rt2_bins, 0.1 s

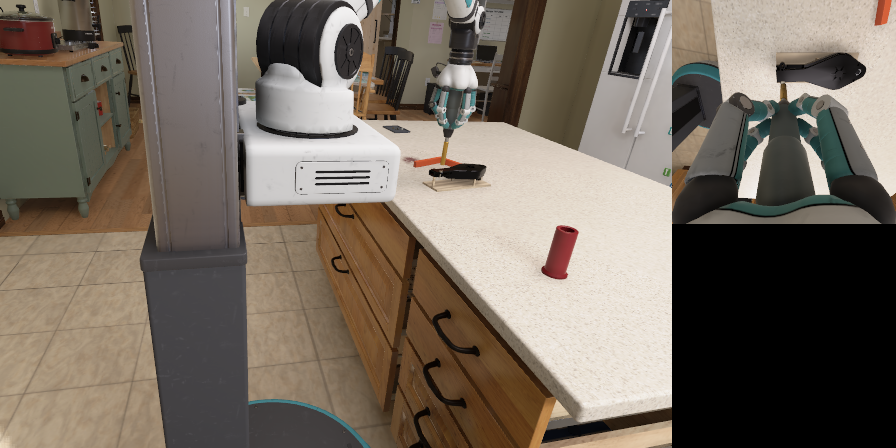R 541 457 953, 2 1 -100, 72 -70 1, 23, tips 0 -23 146, 22 -7 146, 11 15 146, -10 14 145, -18 -6 146. Base. Camera -67 -630 1184, 25 88 -41, 97 -24 6

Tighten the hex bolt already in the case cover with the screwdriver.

0 128 129 126 128 128 128 242 128 128 128 128 128 128 128 128 128 128 128 128 128 128 128 128 128 128
